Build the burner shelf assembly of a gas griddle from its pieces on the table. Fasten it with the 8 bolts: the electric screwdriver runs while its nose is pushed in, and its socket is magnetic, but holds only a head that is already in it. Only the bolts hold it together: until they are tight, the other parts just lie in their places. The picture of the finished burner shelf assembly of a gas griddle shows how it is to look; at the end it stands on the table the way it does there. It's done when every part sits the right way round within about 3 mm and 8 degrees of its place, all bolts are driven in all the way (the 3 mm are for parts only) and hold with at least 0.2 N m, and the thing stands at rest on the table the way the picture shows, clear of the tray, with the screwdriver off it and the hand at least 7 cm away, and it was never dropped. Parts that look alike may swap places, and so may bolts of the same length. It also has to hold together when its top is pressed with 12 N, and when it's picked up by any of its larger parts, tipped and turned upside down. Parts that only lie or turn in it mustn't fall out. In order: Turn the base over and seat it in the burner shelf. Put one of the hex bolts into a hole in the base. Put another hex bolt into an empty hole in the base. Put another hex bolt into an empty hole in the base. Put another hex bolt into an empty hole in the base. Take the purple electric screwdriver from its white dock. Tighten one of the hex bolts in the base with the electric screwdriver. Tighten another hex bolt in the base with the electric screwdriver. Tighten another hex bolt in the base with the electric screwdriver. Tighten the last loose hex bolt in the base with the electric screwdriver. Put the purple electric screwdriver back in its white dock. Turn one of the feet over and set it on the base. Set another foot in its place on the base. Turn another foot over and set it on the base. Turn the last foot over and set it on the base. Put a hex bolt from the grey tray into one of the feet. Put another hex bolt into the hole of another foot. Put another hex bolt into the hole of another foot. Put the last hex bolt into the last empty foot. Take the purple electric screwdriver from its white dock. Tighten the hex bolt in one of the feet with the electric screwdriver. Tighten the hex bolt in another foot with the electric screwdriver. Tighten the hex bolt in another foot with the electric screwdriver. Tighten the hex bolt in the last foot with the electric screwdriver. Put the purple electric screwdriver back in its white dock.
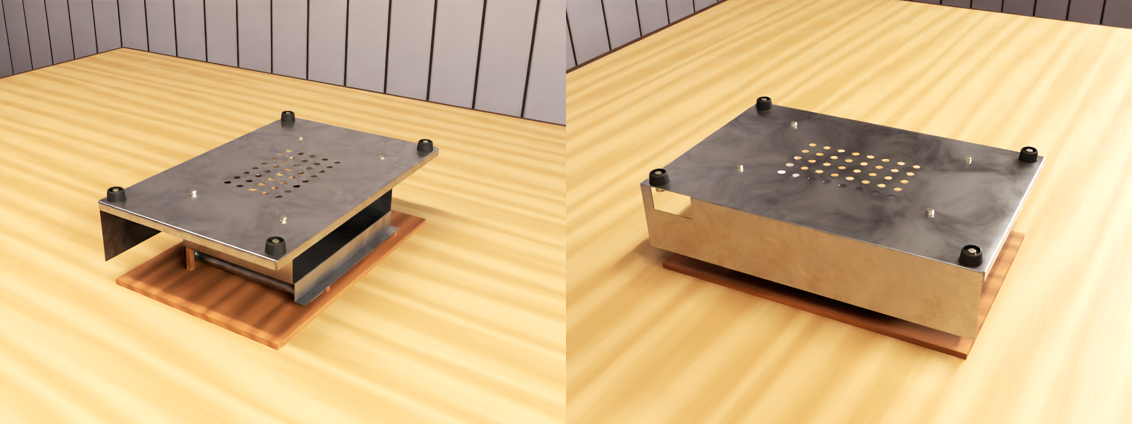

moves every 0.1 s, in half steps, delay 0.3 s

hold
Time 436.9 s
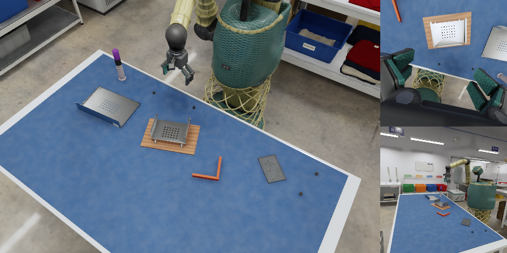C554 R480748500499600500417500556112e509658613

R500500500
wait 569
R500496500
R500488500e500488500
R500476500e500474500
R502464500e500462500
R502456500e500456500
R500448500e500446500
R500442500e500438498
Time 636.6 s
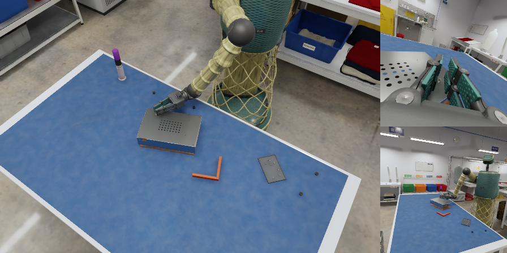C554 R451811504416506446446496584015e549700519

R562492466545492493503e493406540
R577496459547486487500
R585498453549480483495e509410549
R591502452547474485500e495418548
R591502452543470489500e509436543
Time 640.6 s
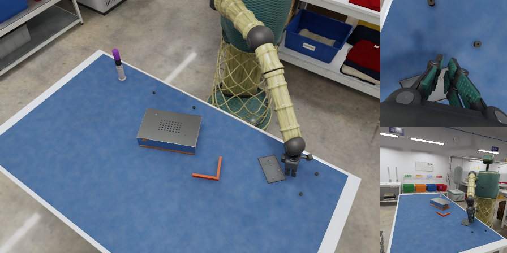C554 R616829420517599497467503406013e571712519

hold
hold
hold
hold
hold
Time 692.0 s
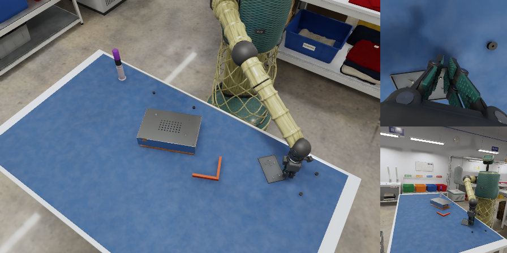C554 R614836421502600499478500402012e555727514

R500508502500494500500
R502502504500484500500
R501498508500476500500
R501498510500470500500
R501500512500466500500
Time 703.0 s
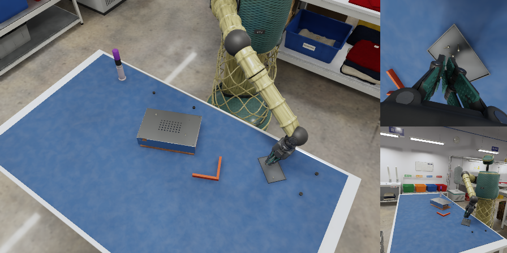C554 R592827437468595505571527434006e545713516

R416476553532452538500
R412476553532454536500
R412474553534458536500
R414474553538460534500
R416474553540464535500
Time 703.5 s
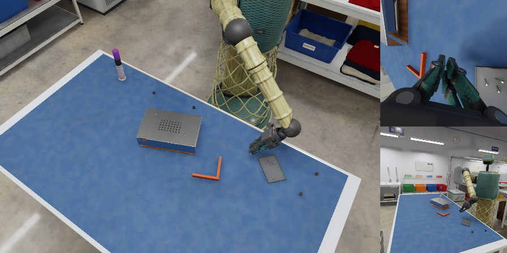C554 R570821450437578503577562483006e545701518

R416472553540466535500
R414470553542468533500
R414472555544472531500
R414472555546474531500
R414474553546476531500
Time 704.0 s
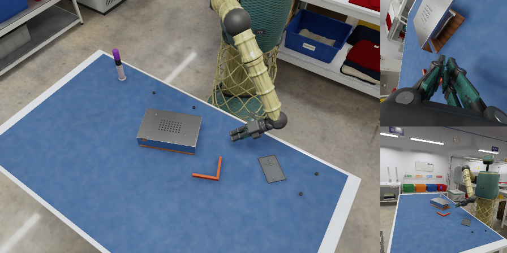C554 R549815463417556500554579528006e543691521

R415472551548480529500
R412474553550482527500e495482510
R414476553552484525500
R419474551555486524500
R421476549555488520500
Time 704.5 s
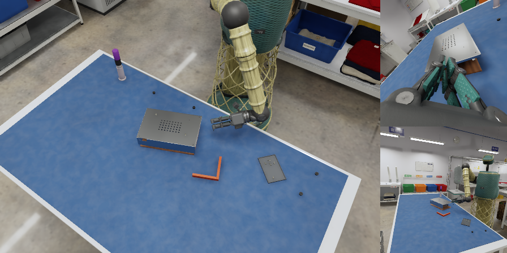C554 R523806478404529497518565574006e540685524

R429480544551490515500
R442484536545494511500
R456490529540496507500
R466498524532496502500
R479510515520498499500
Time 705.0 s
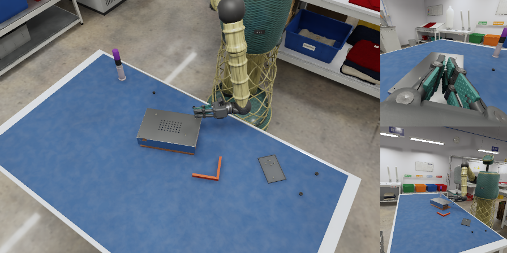C554 R501800491401513495498524597006e536680527

R492522505510500501500
R500520500
hold
hold
R500498502
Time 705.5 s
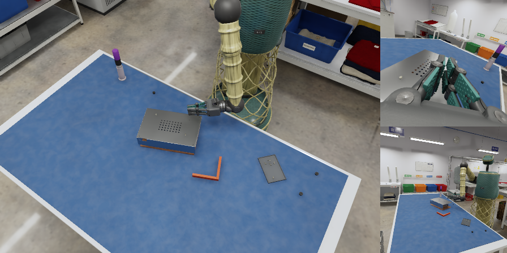C554 R495803495401512496496502600006e532680527

hold
hold
hold
hold
hold
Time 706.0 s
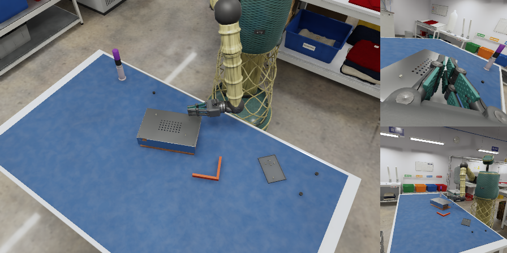C554 R495803495401512495496503600006e532681526

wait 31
R500504500
R500516500
R502526500
R502530500
R502528500
R502524500
R502516500
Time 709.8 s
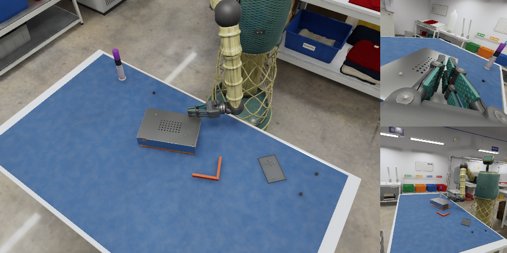C554 R495806495401512496496503600006e533684525

R502506500
hold
hold
R500500500
hold
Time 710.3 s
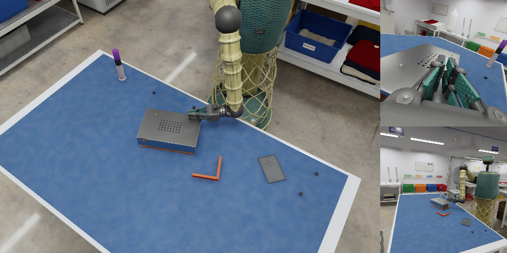C554 R495812495401512495496503600006e533689523

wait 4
R500502500
R500504500
R500504500
R500504500
R500504502
hold
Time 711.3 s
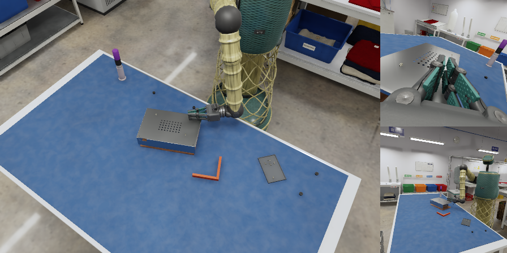C554 R495812495401512495496503600006e533689522

R500500500
hold
hold
hold
hold
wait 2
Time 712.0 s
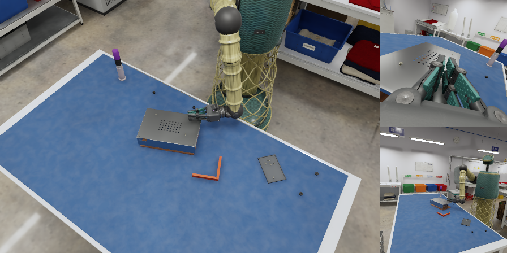C554 R495813495401512495496503600006e533690522

R500502500
R502504500
R502506500
R500508500
R500506500
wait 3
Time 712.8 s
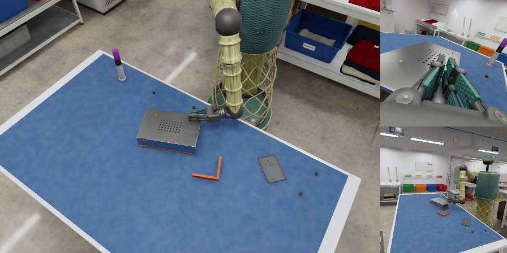C554 R495814495401512495496503600006e533691522

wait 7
R500502500
R502502502
hold
hold
hold
R500502500
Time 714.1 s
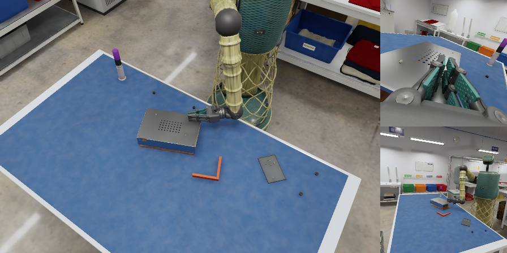C554 R495815495401512495495503600006e534692521

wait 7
R502502500500500498515
R502502500500500498509
hold
hold
hold
hold
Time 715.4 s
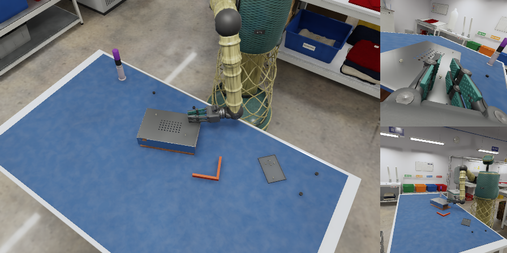C554 R495815495401512495496503600022e533692522

hold
hold
hold
hold
hold
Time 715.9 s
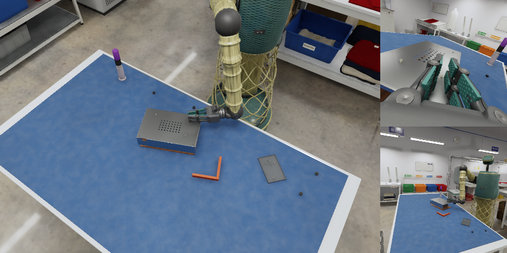C554 R495815495401513495496503600015e533691522

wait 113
R500496502
R500486502
R500474500
R502466498498496498500
R506462494498492494500
R513470489495480488500
R519484481491468479500
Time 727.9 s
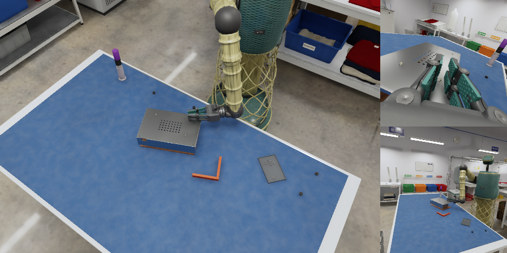C554 R495812495401513495496503600015e533689523

R528492472490460469500
R534494464488456461503
R543498459487454455500
R549502455487454451500
R555502451489456447496
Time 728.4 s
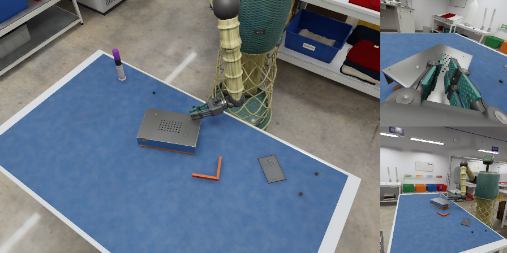C554 R499806490408527472474511596015e530674530

R559504448492458443500e367480550
R562506446492460441500
R564506444492460441500
R568508440494460441500
R570508436494460441500
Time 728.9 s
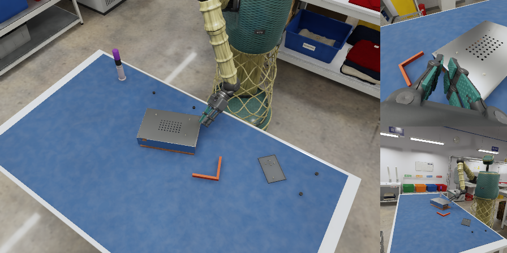C554 R514806478447557437450538578014e506663541

R574512433498462442500
R575514431502466444500
R577514429503468450500
R577512431507470456503
R574514433510472463500
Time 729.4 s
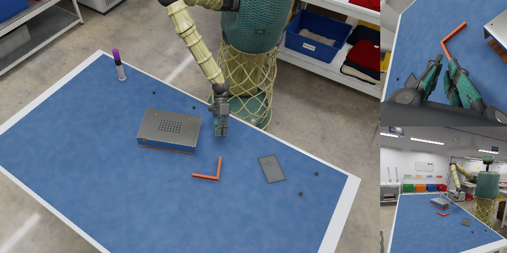C554 R533809461506567426455568558014e470677550

R575516431514472469495
R577518429516472477500
R579518429515470485495
R578520433514468495500
R574520435514466505500
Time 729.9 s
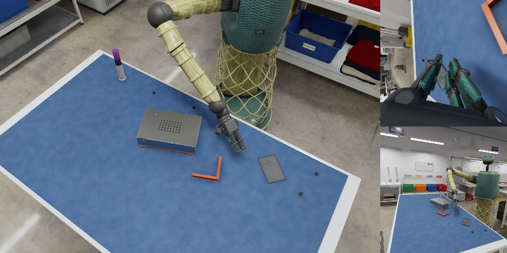C554 R554813443549564440468577556017e462700544

R570520438511462519500e639500433
R564520442508462533500e640506441
R555520449505464544500e643506451
R549522457503464552500e647508461
R543518461500466558500e646512469
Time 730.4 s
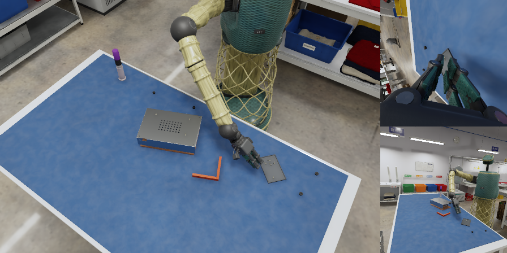C554 R575818425563571468450568553012e491705526

R538518464498472562500e640520477
R532520468496478560500
R528520470497482554500
R528524476497488542500
R527536486498494530500
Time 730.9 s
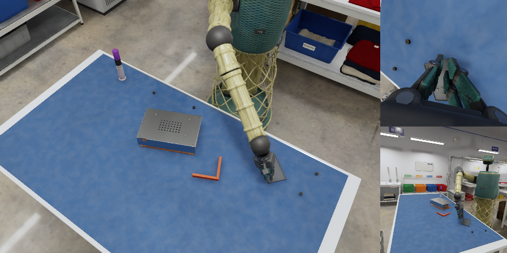C554 R588824413529595486410532531012e529709516

R516538495499498516500
R508534505e514524499
R500520506
hold
hold
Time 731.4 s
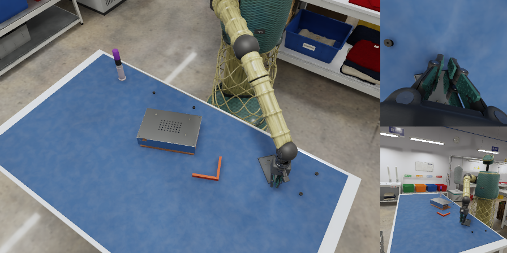C554 R594831408498599487402501521012e556720515

hold
hold
hold
hold
hold
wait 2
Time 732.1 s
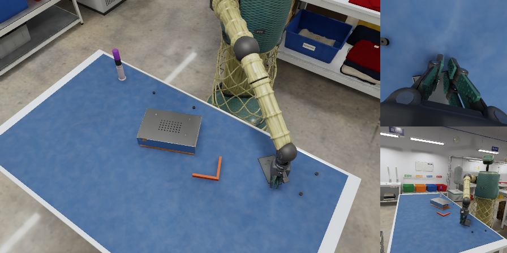C554 R595834409497599486402500521012e556721515

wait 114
R502502504
R503506514
R505508522500498502500
R505508522
R505508516
R501506508500502500500
R498506504500508500500
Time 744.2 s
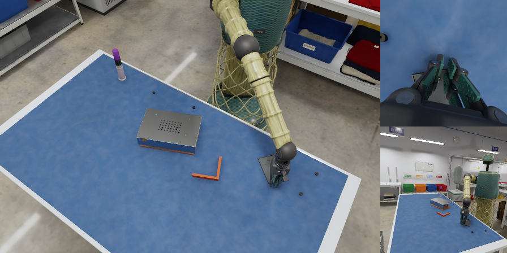C554 R595836411497599486402500520012e556719515

R496504504500516500500
R494500504500524500500
R492498503500528500500
R492500503500532500500
R492500505500532500500
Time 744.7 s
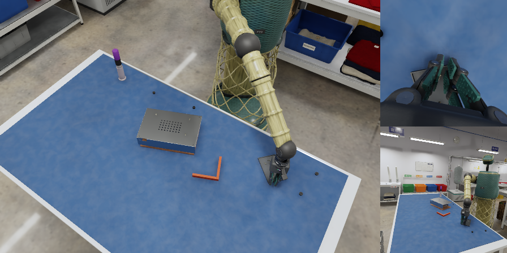C554 R595837414496599486404500526012e557717516

R492500505500532500500
R492498505500532500500
R492498505500532500500e504498502
R492498507500534500500
R491500509500534500500
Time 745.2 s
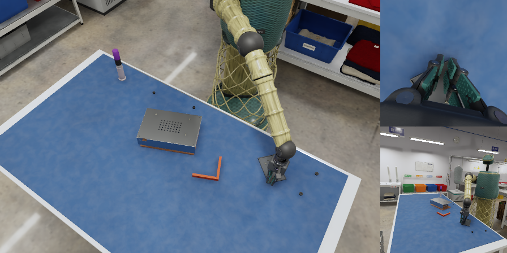C554 R593838415492599488415500553012e560716517

R494498508500532500500
R495498510500532500500
R495500510500532500500
R495500510500532500500
R495500510500530500500
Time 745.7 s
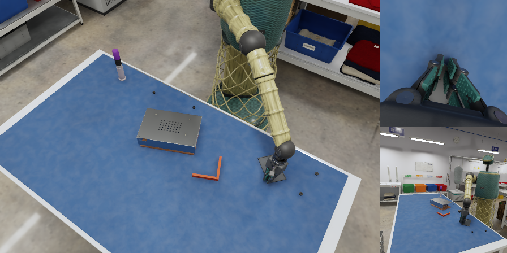C554 R590837417489599491436500577012e562715517

R495502510502528502500
R499500508502522502500
R500500504500514500500
hold
R498500502500502500500
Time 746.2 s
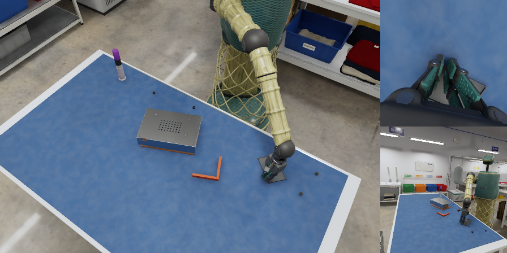C554 R589837419487599494462500592012e565714518

R500500500
hold
hold
R494492500
R488482497
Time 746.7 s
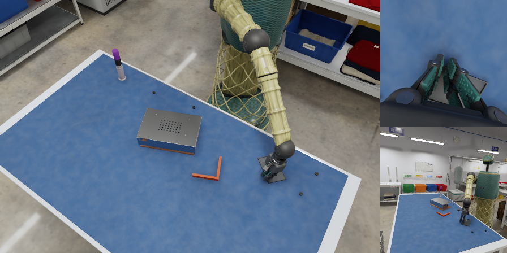C554 R589837420487599495468500595012e566714518

R482482493
R476488492
R480494495
hold
hold
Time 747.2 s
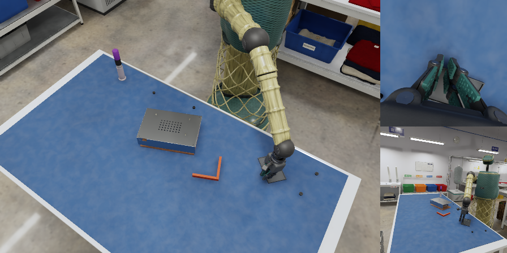C554 R587835419487599495468500595012e565712518

hold
hold
R500500500
hold
hold
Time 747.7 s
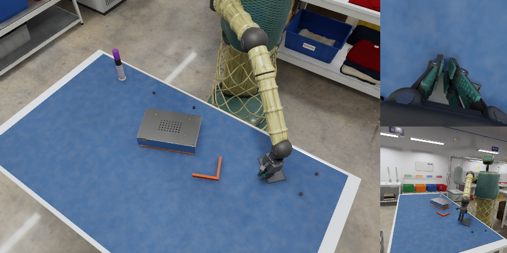C554 R584834418487599495468500595012e563712518

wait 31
R504500498500494500500
R506500496500488500500
R508500495500486500500
R508500493500484500500
R506500494500486500500
R504500496500490500500
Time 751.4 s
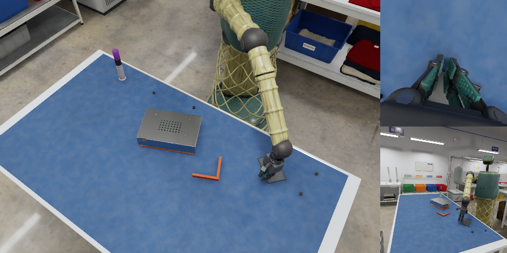C554 R585834418487599495462500593012e563713518

hold
R502500500
hold
hold
hold
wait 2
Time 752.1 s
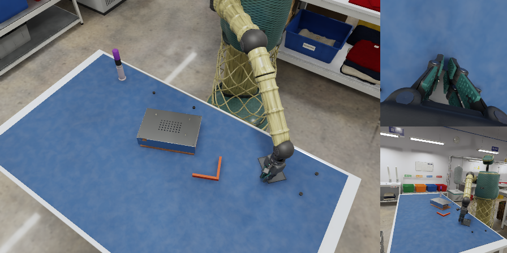C554 R587834416487599494454500589012e563714518

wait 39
R504502502e494498500
R508502505500502500500
R508504505
R508504505500502500500
R508502505
R508502505500502500500
R510504505
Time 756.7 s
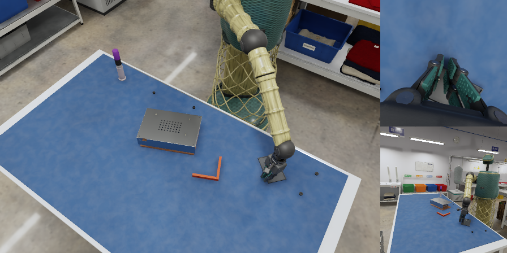C554 R588835417487599494455500589012e563714517

R510504505500502500500
R508504505
R506504504498502500500
R504506502
R502506500
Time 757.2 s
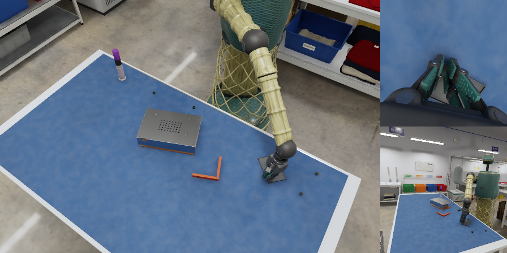C554 R590836418487599494457500590012e565714518

R502508500
R500506500
R500506502
R500506500
hold
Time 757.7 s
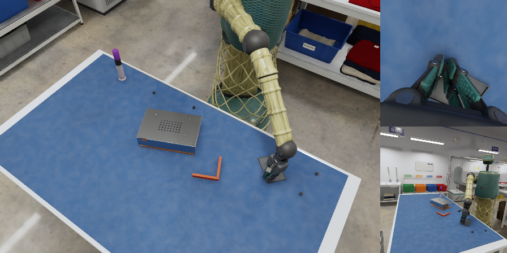C554 R591838419487599493457500590012e566715518

R500500500
hold
hold
hold
hold
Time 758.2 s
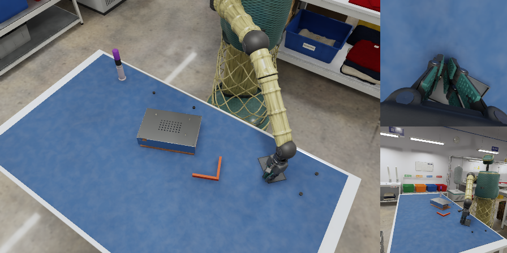C554 R591839419487599493457501590012e566715518

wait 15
R500500500500500500497
hold
R502502500
hold
R500500500
hold
hold
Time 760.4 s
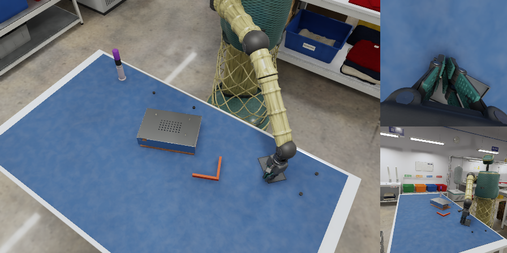C554 R591839419487599493457500590007e566716518

hold
hold
R500500500500500500495
hold
hold
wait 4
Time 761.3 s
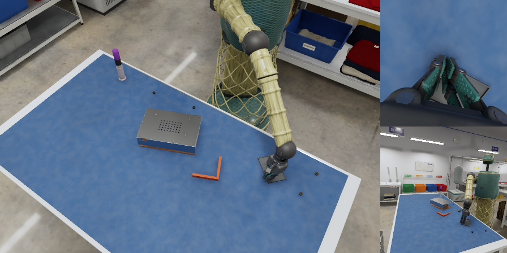C554 R591839419487599494457500590006e566716518

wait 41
R500498502
R500484502
R500468500
R500450500
R500440502
R500426500
R500418500
R500418502
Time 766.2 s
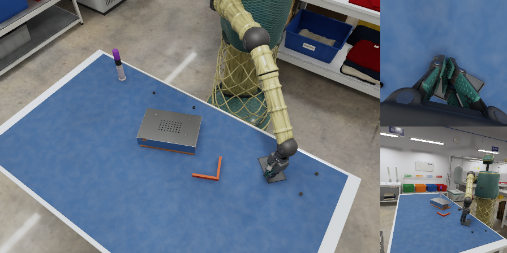C554 R591833419487599493457501590006e566710519

R500420500
R500430500e491460511
R500442500
R500458498
R500468498
